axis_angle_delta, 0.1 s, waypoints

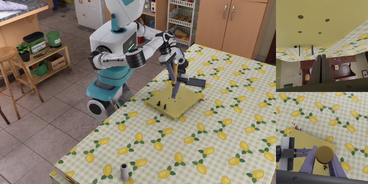R 459 -41 258, 40 -5 -92, -13 -99 0, 31. L 457 -26 96, 3 -88 -48, 100 3 0, 2. Base. Camera 769 -1335 1153, -32 73 -61, 92 39 -2

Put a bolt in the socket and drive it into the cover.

right position: -0.1 -0.1 0.1; rotation: 1.00 -0.02 0.03 0.3; gripper: 0.0
left position: 0.0 0.0 0.2; rotation: 0.17 -0.91 -0.37 0.3; gripper: 0.0
base: 0.0 0.0 0.0
